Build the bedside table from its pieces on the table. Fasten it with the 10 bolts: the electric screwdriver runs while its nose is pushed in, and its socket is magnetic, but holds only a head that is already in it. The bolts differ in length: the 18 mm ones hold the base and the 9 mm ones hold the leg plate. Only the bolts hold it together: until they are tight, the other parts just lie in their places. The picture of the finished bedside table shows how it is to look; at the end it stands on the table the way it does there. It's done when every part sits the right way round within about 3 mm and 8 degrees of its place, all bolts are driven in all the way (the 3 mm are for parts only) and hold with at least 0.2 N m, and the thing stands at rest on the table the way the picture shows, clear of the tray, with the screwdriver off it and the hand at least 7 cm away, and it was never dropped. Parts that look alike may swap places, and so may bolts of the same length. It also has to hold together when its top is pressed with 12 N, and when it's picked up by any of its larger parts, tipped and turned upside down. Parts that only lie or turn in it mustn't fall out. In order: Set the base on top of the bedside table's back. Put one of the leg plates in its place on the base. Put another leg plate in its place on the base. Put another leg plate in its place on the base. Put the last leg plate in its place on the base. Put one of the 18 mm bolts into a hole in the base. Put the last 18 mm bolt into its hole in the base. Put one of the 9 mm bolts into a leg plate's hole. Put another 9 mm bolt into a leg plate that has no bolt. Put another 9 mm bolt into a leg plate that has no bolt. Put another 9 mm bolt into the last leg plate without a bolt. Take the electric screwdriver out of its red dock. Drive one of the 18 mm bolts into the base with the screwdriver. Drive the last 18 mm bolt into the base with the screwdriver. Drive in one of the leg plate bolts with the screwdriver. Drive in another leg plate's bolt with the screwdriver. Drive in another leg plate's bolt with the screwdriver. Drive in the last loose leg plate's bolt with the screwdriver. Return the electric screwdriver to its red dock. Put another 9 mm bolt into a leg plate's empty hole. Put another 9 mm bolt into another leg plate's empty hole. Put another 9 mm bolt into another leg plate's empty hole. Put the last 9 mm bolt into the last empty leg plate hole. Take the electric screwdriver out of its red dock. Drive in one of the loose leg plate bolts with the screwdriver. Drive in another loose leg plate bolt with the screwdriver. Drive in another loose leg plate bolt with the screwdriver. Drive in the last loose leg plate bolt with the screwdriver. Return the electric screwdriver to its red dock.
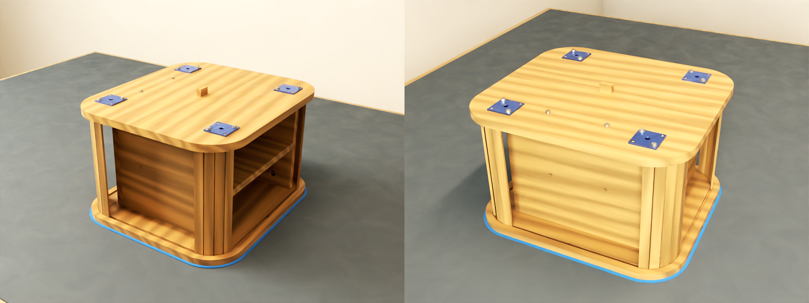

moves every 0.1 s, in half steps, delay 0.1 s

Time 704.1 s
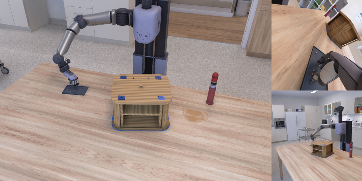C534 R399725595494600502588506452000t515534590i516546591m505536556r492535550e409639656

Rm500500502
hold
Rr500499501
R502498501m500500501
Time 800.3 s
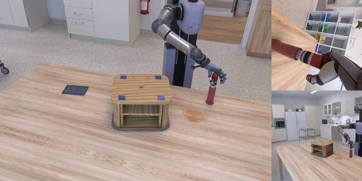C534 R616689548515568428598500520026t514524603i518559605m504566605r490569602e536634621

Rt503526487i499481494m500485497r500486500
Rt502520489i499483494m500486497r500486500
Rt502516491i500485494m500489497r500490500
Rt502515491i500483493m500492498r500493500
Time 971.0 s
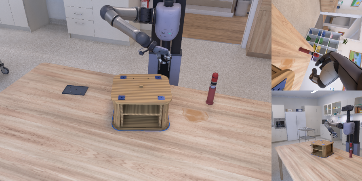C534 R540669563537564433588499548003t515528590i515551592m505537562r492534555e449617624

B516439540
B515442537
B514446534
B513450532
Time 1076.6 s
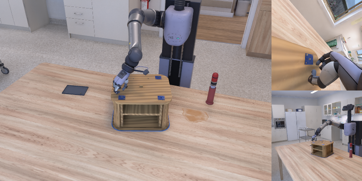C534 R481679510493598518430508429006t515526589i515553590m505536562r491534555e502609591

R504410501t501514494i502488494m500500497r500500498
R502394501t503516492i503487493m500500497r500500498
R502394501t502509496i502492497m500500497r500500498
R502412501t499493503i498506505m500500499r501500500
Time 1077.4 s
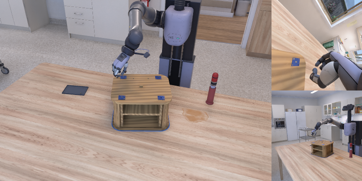C534 R481657510493598518430508429002t514528590i515551592m506536562r492533555e503601595

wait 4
R501498502
R496500507e489504503
R481504515501504498500
R463508527503510497500e462506516
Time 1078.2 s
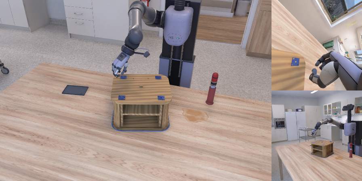C534 R481657510493598518430508429003t515528590i515551592m506536563r492534556e502601595

R443512542504514495500e447508525
R424516558504518493500e430512536
R409520574505522491500e418516550
R397518585503526490500e407520563
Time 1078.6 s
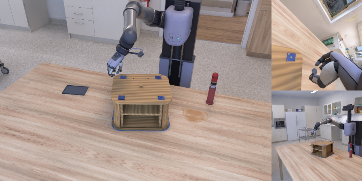C534 R472659517497598520425511434003t515528590i515551592m506536563r492534556e492603600

R388516597502530492500e400526576
R380512608500532494500e398532590
R378506617495534496500e401538603
R376502625492536498500e408544613
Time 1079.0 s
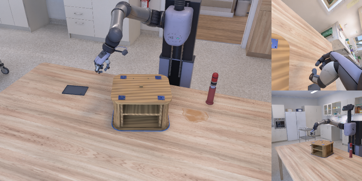C534 R451662534506598520415516449003t515528590i515551592m506536563r492534556e476607613

R376494631489538501500e418548620
R379488634486540504500e430550624
R384484638485542508500e443552623
R393480636485542510500e456550619
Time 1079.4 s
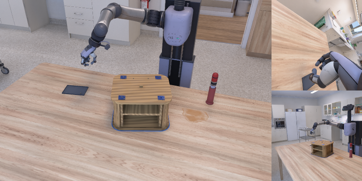C534 R434662551508599513407512464003t515528590i515551592m506536563r492534556e464615632

R405478631486540513500
R420478621488536513500e481542598
R435480604490532512500
R452484584492526508500
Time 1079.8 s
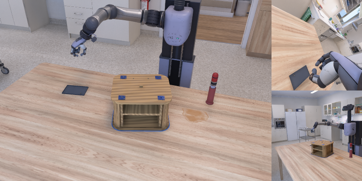C534 R418659571504600504401504484003t515528590i515551592m506536563r492534556e460621648

R467486559494518507500
R482492534
hold
hold
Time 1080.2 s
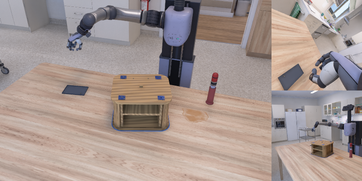C534 R413657580501600500400501493003t515528590i515551592m506536563r492534556e460624654

hold
hold
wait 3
R504508501
R504520501
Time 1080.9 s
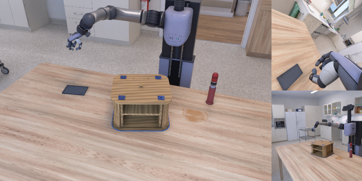C534 R412657581501600500400501494003t515528590i515551592m506536563r492534556e460624654

R504548501
R504574501
R504604501
R501624502
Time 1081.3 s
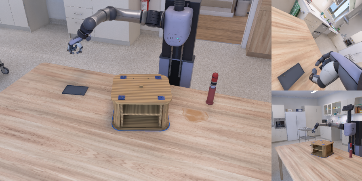C534 R413670581500600500400500494003t515528590i515551592m506536563r492534556e459626655

R501634502
R501638502
R504640501e497528481
R505642497
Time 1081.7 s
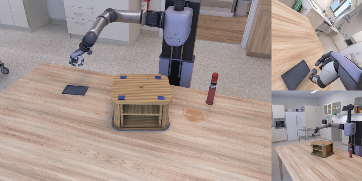C534 R412689581501600501400501494003t515528590i515551592m506536563r492534556e459629654

R503642497
R503640497
R502636499e504536447
R502626501
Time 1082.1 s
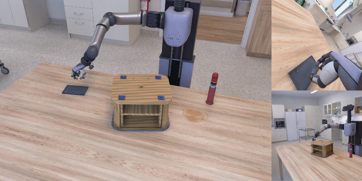C534 R413711580501600501400501494003t515528590i515551592m506536563r492534556e459634647

R501600502
R503572503
R504542501
R504520501
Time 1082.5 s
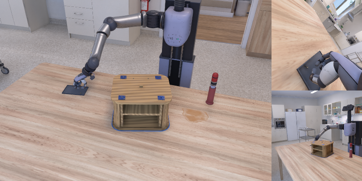C534 R413726581501600500400501494003t515528590i515551592m506536563r492534556e460638641

hold
hold
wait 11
R502498501500502500500
R502504494501506498500
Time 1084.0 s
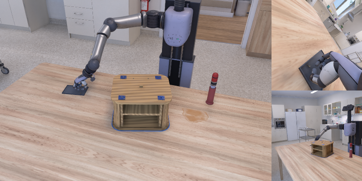C534 R413726581501600500400501494003t515528590i515551592m506536563r492534556e460639640

R501510488501510496500
R501514482500512494500
R503516480500514492500
R504514485
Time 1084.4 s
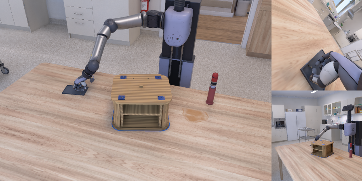C534 R413729578504600500400504500003t515528590i515551592m506536563r492534556e461640636

R505514491
R503512497
R502508499
R502506501
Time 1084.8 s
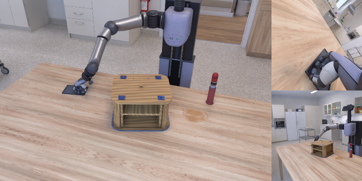C534 R413731577505600500400505503003t515528590i515551592m506536563r492534556e462642633

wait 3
R502500501
Ri500500501
hold
hold
R504498501
hold
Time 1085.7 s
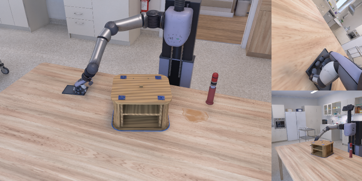C534 R413731577505600500400505503003t515528590i515551592m506536563r492534556e462642633

Rt500503499i500497499m500500499r500500499
Rt501505498i501495498m500500497r500500497
hold
Rt500503499i500498499m500500497
Rt500502500i500498500m500500497r500500498
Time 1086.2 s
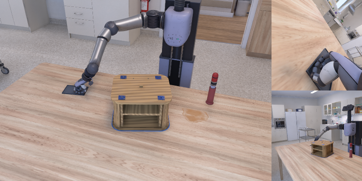C534 R413731577505600500400505503000t515532589i516546590m506536560r492534553e462642633

Rt500502500i500498500r500500498
Rt500502500m500500497r500500498
Rt500503499i500498499r500500498
Ri500497499m500500497r500500498
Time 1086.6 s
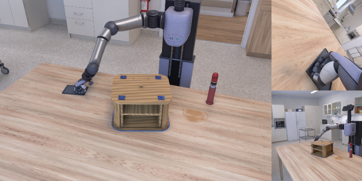C534 R413731577505600500400505502000t515533589i516545590m506536556r492534551e462642633

Rt500503499r500500498
Rm500500498r500500498
Rt500504499m500501498r500501498
hold
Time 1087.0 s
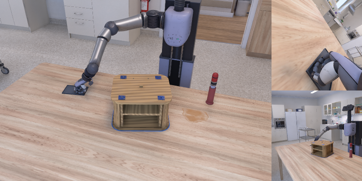C534 R413731577505600500400505503000t515534590i516545591m506537553r492535548e462642633

Ri501497498
Ri501496498r499501499
hold
hold
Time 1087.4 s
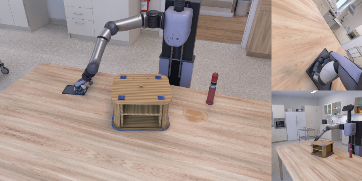C534 R413731577505600500400505503000t515534590i516545591m506537553r491536547e462642633

R502496501
R502494501
hold
R502494501t501504498
R502494501
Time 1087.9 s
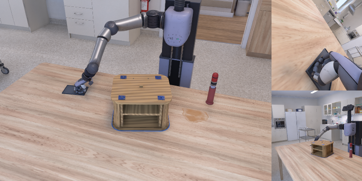C534 R413731577505600500400505502000t515534590i516545591m506537553r491536547e462642633

R502492501
R502492501
R502492501
hold
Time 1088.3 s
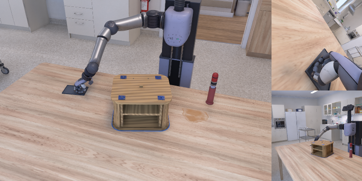C534 R413730577505600500400505502000t515534590i516545591m506537553r491536547e462641634

hold
hold
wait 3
R502496501t500503499i500497499
R502492501t500502499i500498499m500500501r500500501
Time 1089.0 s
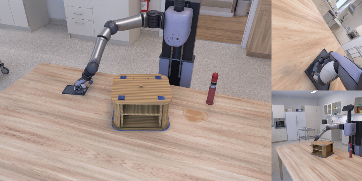C534 R413729577505600500400505502000t515534590i516545591m506537553r491536547e462641634

R502484501m500500502r501500502
R502474501m500500503
R502470501t500501499i500499499r500499502
R502472501m500500502r500499502
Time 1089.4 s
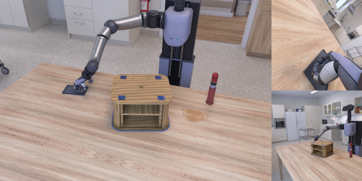C534 R413727577505600500400505503000t515534590i516545591m506537555r492536549e461640635

R502478501m500500502r500499502
Rt501501500
Rm500500502r500500502
hold
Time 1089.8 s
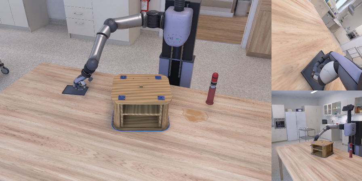C534 R413724577505600500400505502000t515534590i516545591m506537557r492535551e461638636

hold
hold
hold
Ri500499500
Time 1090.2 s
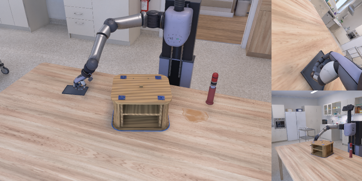C534 R413724577505600500400505502000t515534590i516545591m506537558r492535552e461638636

hold
hold
hold
hold
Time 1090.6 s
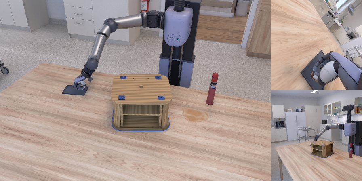C534 R413724577505600500400505502000t515534590i516545591m506537558r492535552e461638636

R509492498m500500501
R517484492500498500500
R532464482500494500500
R550444470500490500500
R568424459500486500500
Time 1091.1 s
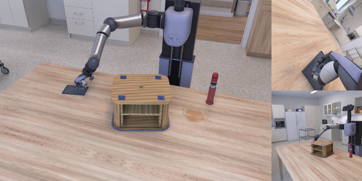C534 R417720575505600501400505500000t515534590i516545591m506537559r492535552e461636637

R579412454499484502500
R587404450499484502500t499501499e499472512
R591402449499484502500
R592402447500482500500
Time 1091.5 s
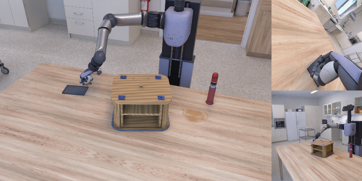C534 R431704567504600500401504490000t515534590i516545591m506537559r492535552e460631639

R593402443500482500500
R593404441500482500500
R596406440499482502500e509468467
R600416439499480502500
